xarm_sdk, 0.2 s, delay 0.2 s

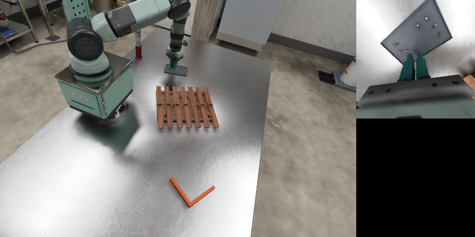R 188 452 43, 0 0 -100, 98 -20 0, 10. Camera 527 -560 773, -16 64 -75, 92 37 12
arm.set_servo_cartesian([187.8, 451.8, 43.5, -179.9, -0.2, 78.2])
arm.set_gripper_position(91)

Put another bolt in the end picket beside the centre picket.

arm.set_servo_cartesian([189.2, 468.0, 25.6, -179.9, -0.2, 79.2])
